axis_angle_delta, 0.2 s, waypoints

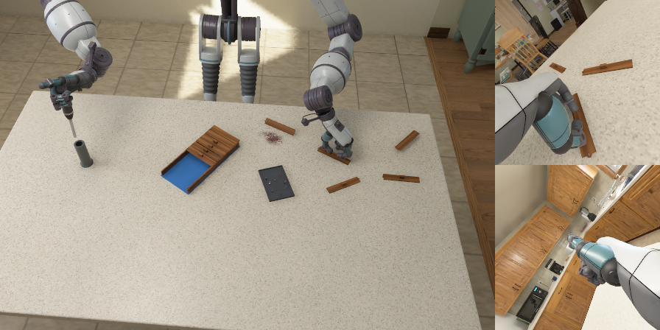R 698 -428 353, 92 40 0, 40 -92 0, 0, tips 85 117 98, 31 56 92, 7 55 89. L 521 470 4, 0 -1 -100, -45 -89 1, 7, tips 24 -38 133, 27 -76 136, 8 -54 93. Base. Camera 1721 210 1376, -63 -4 -77, -8 100 1

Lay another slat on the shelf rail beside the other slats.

right position: 0.0 0.0 0.1; rotation: -0.62 0.78 0.01 0.4; thumb: -0.2 0.1 0.0; index: 0.0 0.1 -0.3; middle: 0.0 0.1 -0.3
left position: 0.0 0.0 0.0; gripper: 0.5; thumb: 0.0 0.1 0.0; index: 0.0 0.2 0.0; middle: 0.0 0.0 0.0
base: 0.0 0.0 0.0
